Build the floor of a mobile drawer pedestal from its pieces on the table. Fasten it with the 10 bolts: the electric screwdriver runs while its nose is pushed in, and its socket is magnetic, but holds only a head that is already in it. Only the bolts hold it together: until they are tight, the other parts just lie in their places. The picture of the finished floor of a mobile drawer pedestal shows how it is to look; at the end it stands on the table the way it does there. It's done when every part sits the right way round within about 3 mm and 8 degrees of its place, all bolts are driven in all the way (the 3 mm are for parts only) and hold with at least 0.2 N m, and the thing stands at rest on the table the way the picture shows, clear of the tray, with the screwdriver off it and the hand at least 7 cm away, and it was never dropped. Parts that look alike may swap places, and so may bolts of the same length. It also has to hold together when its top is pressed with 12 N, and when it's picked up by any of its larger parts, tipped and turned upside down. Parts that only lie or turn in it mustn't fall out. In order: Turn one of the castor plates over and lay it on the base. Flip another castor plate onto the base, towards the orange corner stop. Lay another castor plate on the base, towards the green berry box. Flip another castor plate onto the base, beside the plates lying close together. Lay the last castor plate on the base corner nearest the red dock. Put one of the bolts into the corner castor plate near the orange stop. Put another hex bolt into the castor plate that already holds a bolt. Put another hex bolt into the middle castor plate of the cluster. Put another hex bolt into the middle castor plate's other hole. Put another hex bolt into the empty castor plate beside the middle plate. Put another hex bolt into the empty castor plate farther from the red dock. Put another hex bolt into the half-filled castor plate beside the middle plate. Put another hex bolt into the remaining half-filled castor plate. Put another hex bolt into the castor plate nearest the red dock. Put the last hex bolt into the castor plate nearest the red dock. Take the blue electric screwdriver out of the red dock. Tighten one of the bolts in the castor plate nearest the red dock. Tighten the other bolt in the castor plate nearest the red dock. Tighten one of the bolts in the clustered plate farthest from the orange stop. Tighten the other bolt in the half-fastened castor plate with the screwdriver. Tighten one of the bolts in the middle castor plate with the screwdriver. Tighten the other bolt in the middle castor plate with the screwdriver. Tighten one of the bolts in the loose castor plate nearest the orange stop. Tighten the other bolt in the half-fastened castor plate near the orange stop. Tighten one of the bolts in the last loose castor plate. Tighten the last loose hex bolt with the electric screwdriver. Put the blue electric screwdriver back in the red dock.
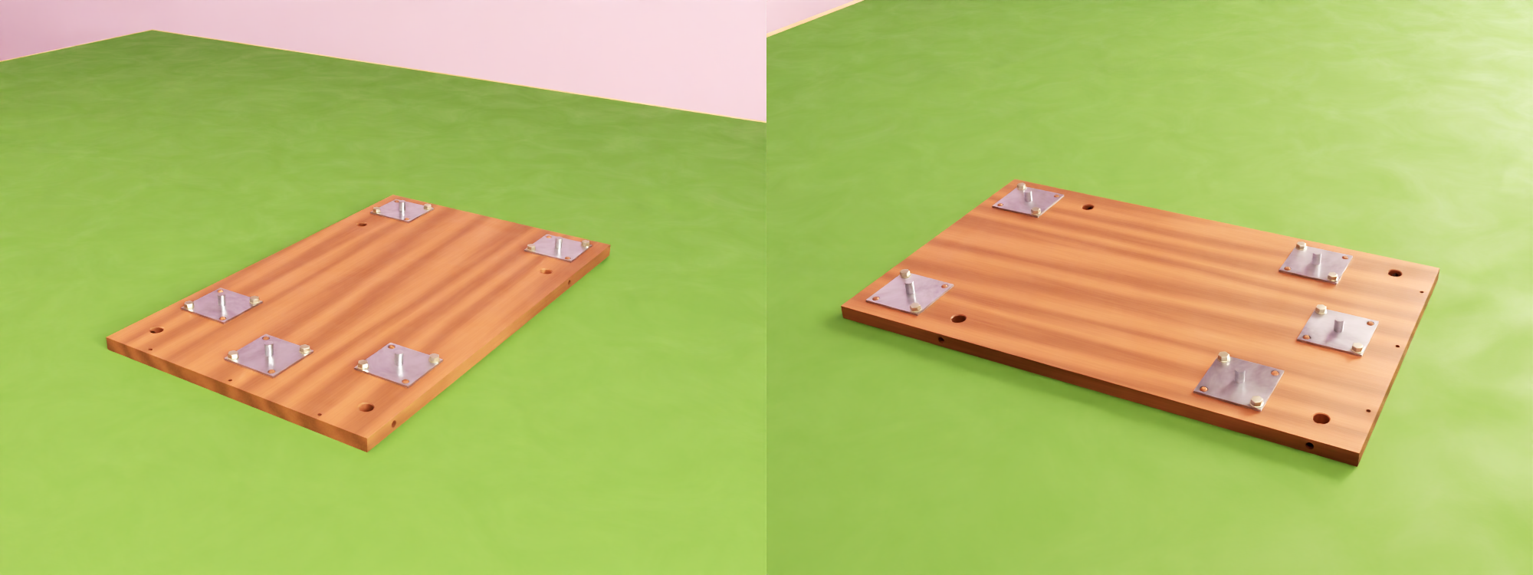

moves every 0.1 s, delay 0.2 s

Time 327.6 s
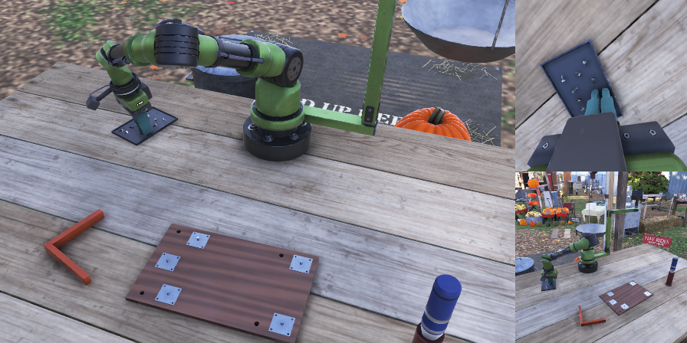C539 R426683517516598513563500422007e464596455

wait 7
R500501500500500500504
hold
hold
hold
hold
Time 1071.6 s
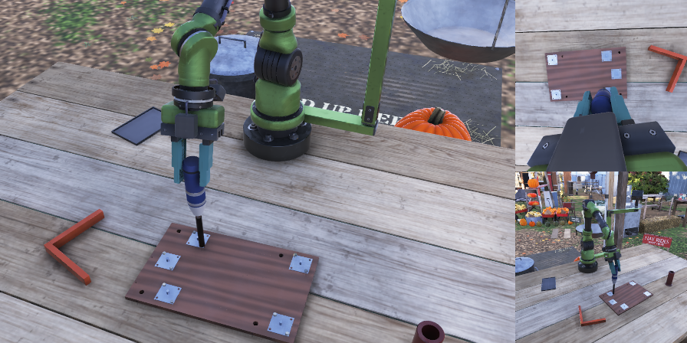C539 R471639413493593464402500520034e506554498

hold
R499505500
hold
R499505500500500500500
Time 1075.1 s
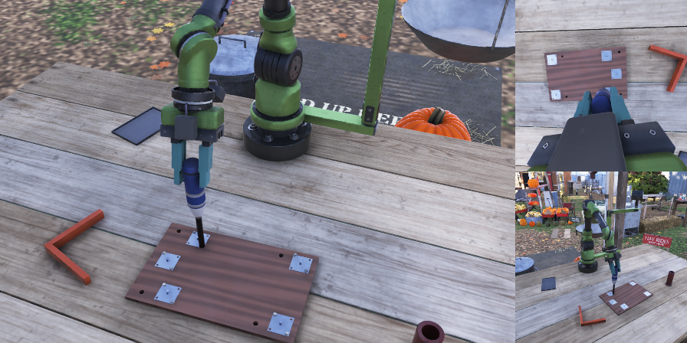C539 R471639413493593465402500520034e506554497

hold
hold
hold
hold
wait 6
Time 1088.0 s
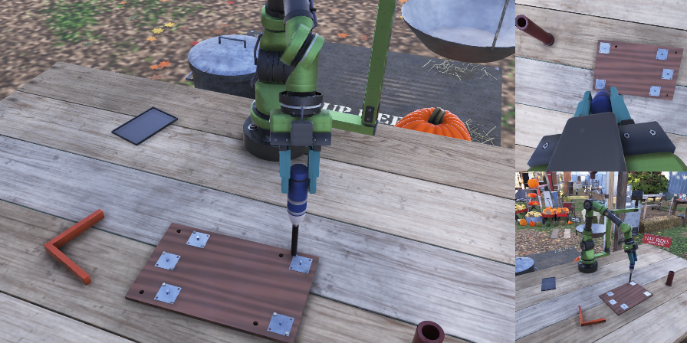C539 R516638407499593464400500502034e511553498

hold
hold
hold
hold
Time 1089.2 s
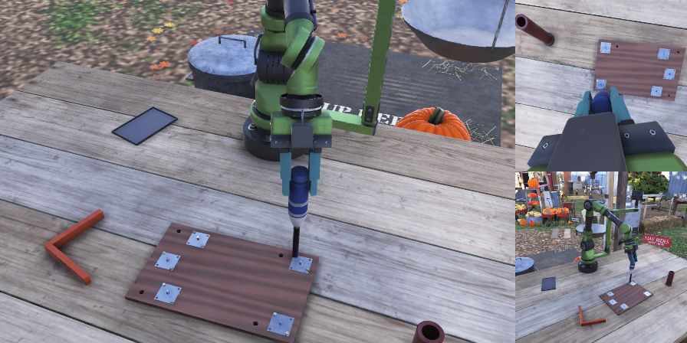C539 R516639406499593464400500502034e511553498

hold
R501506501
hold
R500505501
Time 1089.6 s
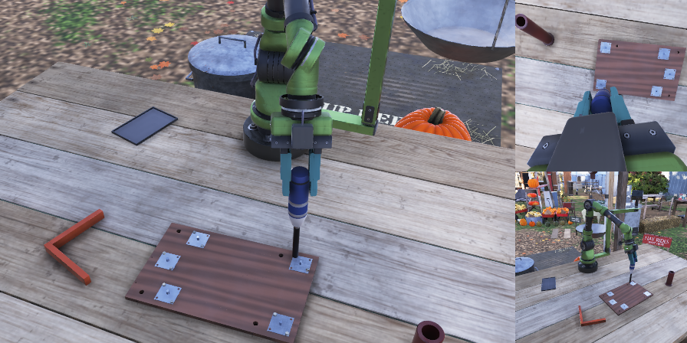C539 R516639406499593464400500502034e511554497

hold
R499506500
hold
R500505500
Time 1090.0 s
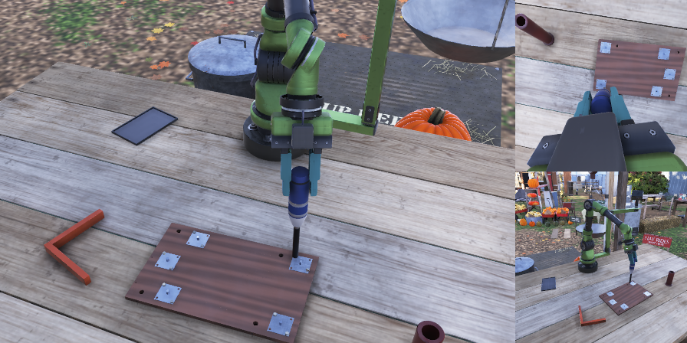C539 R516639406499593464400500502034e511553498

hold
hold
hold
hold
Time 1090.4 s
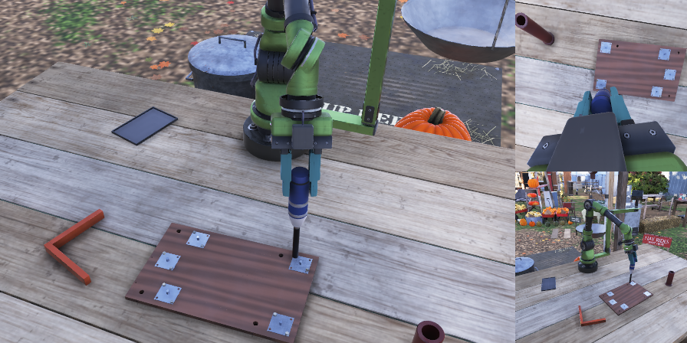C539 R516639406499593464400500501034e511553497

hold
hold
R499506500
hold
hold
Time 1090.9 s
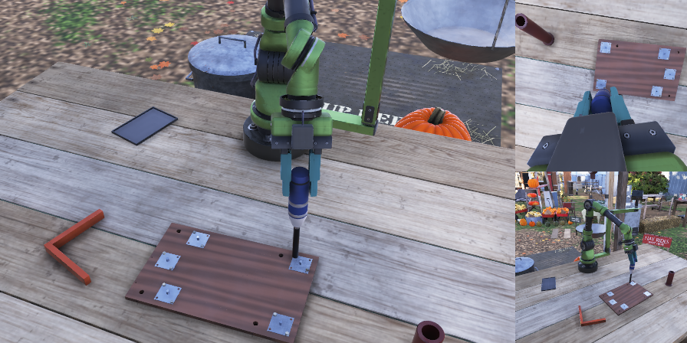C539 R516639406499593464400500502034e511553497

hold
hold
hold
hold
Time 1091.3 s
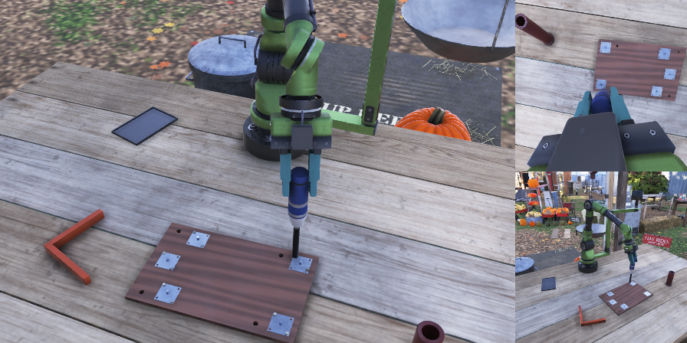C539 R516639406499593464400500502034e511554497

hold
hold
hold
hold
hold
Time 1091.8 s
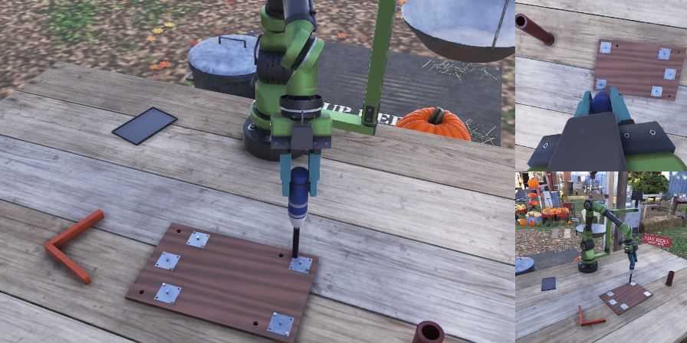C539 R516639406499593464400500502034e511554497

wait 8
R502505501499500501500
R508503501500500506500
R516502500500500511500
R522503500501500514500
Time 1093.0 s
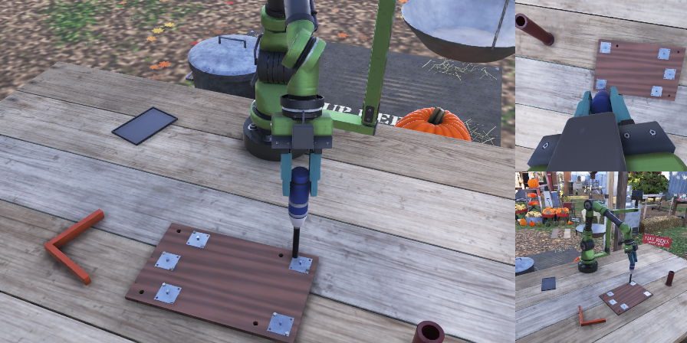C539 R517639406498593464400499502034e511553498

R526505500501500516500
R526507500500499517500
R524509499500499516500
R521509499500500513500
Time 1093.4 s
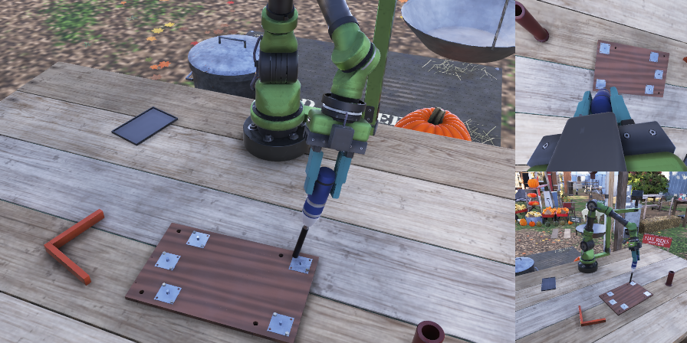C539 R527640406476590464403476502034e513554493

R517506500500500510500
R511502501500499505500
R505496500
R501491499
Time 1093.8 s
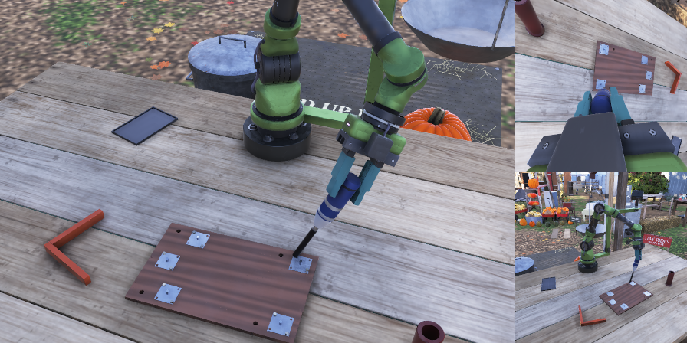C539 R535642406459584464410457502034e518557483

R497488498500498497500
R492487497501493491500
R487487494502488485500
R483490491503485481500
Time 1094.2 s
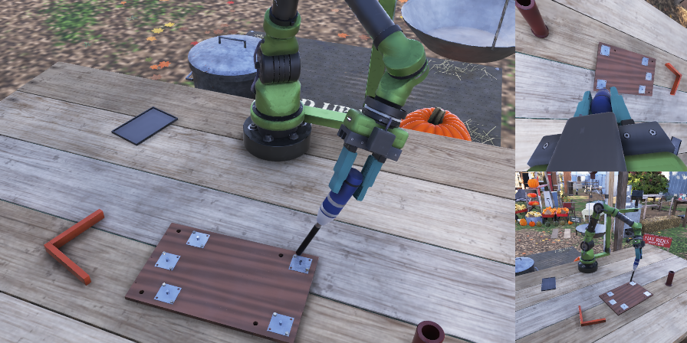C539 R535639406464586464408462499034e517557484

R482492488503485480500
R483494486502487483500
R488495487502489487500
R492497491501493492500
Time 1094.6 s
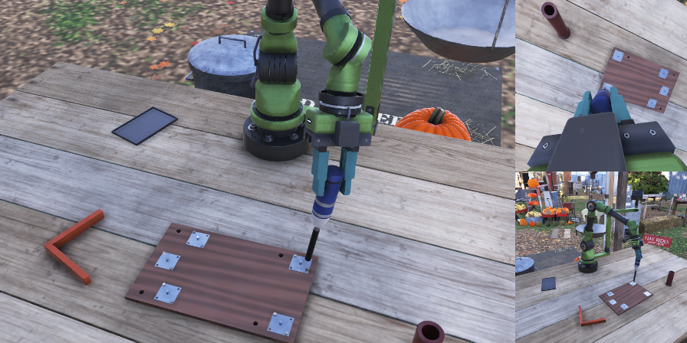C539 R528635401497593463403489479034e512554493

R496497495500496495500
R499499498500498498500
hold
hold
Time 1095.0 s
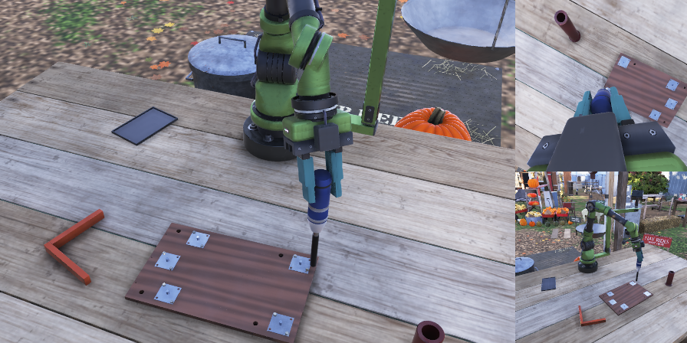C539 R525634398511593465405500470034e509555491

hold
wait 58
R499499500
R493501498501502500500
R488504496501505500500
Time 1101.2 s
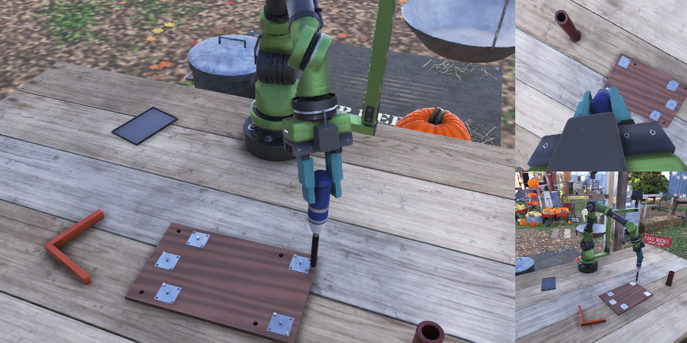C539 R525634398511593465405500470034e509555491

R489505496500507500500
R494503498499508500500
R498502500500507500500
R500501500500507500500
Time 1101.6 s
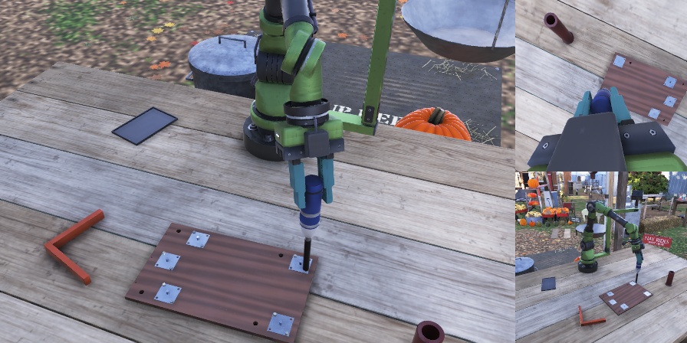C539 R521636396508593465403500477034e509555489

R499501500
R499501500
hold
hold
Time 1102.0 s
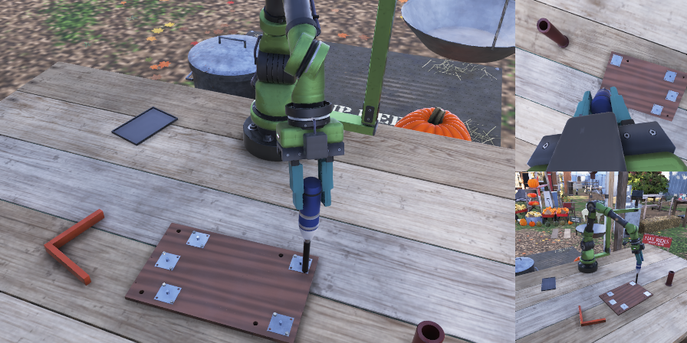C539 R520637396506593464401500485034e509555489

R500500500
hold
hold
hold
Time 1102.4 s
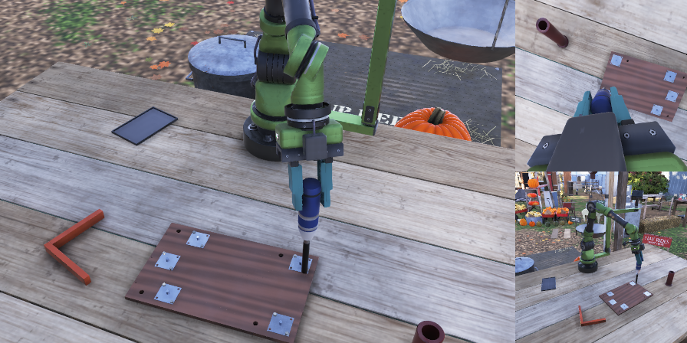C539 R520637396506593464401500484034e509555489

hold
hold
R500498500
R500497500
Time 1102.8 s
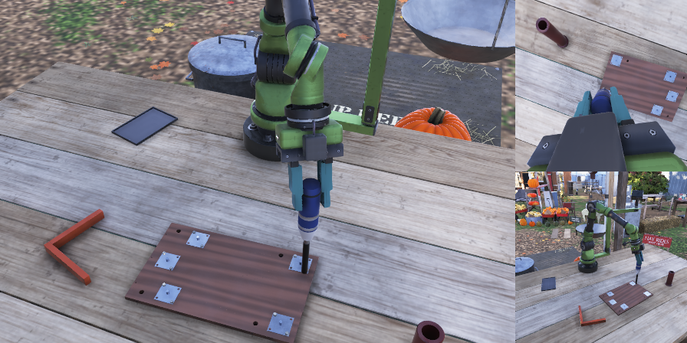C539 R520637396506593464401500484034e509555489

R501494501
R503492501500498500500
R507492502500493500500
R510494504500489500500
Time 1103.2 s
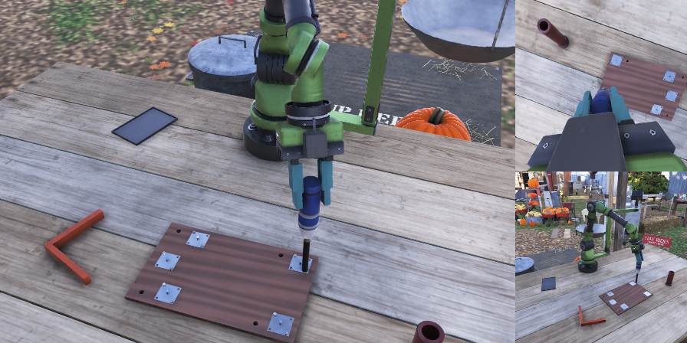C539 R521636396506593464401500484034e509555489

R509497504500490500500
R505498503500493500500
R502499502
R501499501
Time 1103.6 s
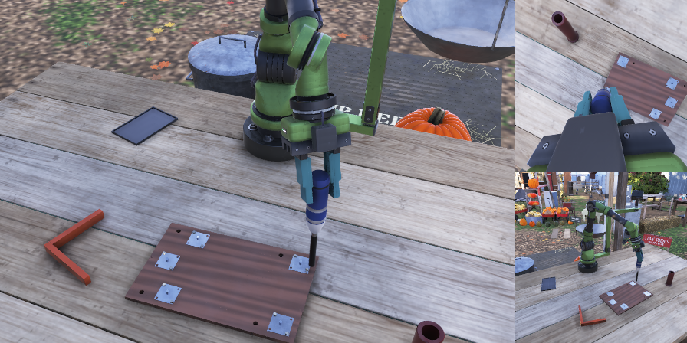C539 R524634398510593465404500471034e509555491

hold
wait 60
R499499499
R494501497500503500500
R489503494500506500500
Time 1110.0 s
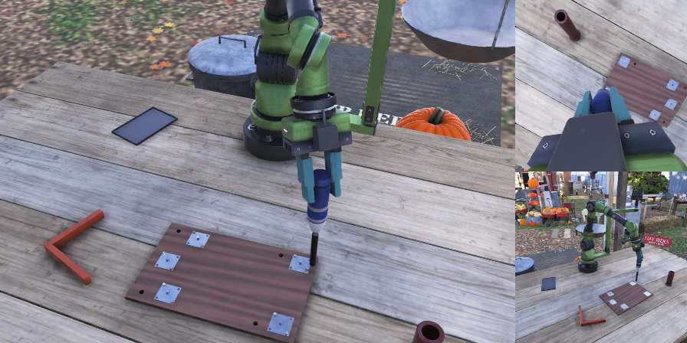C539 R525634398511593465405500470034e509555491

R490504495500507500500
R495504499500507500500
R499503501500507500500
R499501500500506500500
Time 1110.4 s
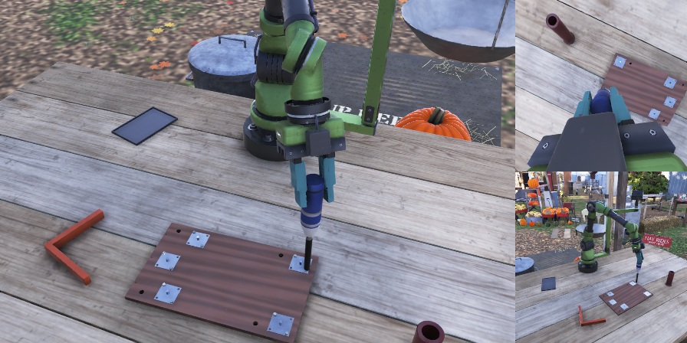C539 R521635396509593464403500476034e509555489

R499501500500504500500
hold
R500501500
hold
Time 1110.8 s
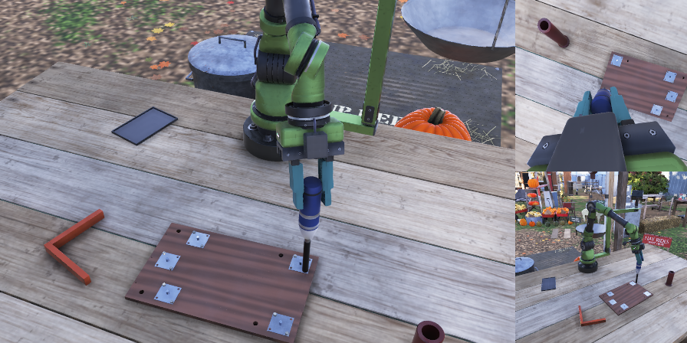C539 R521636396506593464401500484034e509555489

R500500499
R500500499
R499500500
R499500500
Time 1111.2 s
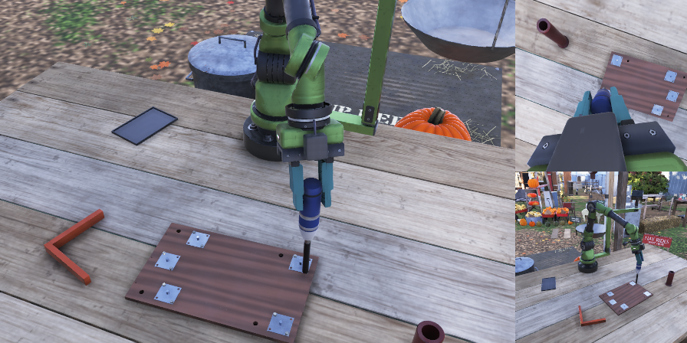C539 R521637396506593464401500485034e509555489

hold
R500499500
R500498501
R500496500
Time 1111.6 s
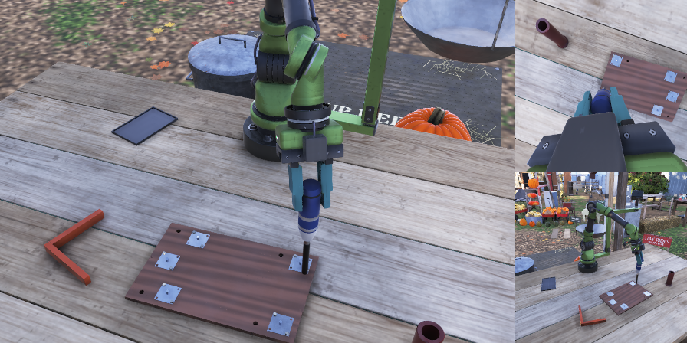C539 R520637396506593464401500485034e509555489

R501493500500499500500
R503491501500497500500
R507493503500493500500
R510495504500489500500
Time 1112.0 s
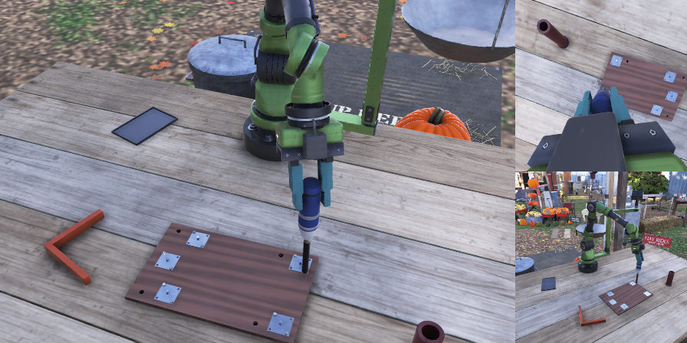C539 R521636396506593464401500484034e509555489

R508497504500490500500
R504498503500494500500
R502499501500497500500
hold
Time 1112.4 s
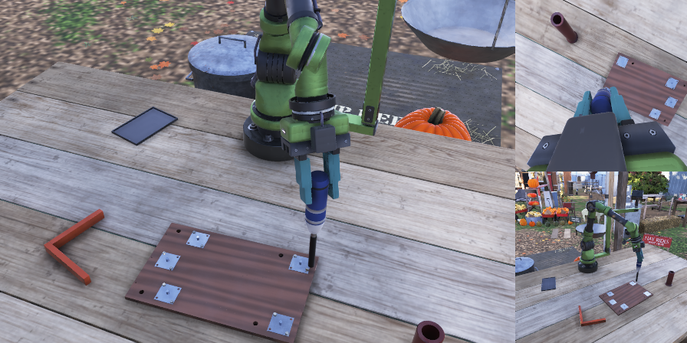C539 R524634397510593465404500472034e509555490

hold
hold
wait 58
R497500500500501500500
R492502497500504500500
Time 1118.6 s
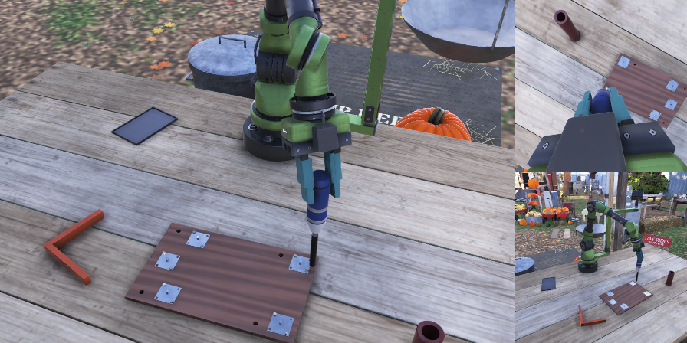C539 R524634398511593465405500469034e509555490

R489504496500506500500
R492504497500507500500
R497504499500507500500
R500503500500507500500
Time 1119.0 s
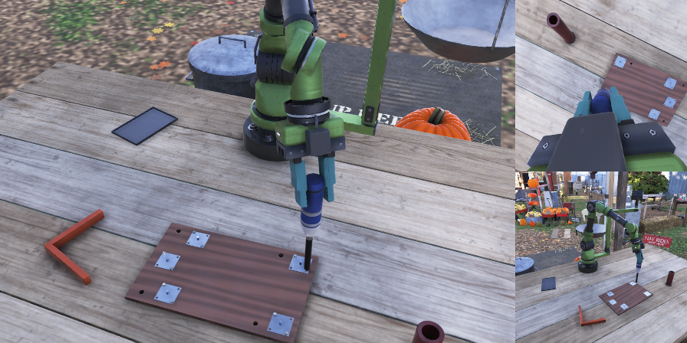C539 R521635397509593465403500475034e509555490

R500502501500506500500
R499501500
R499500500500501500500
hold
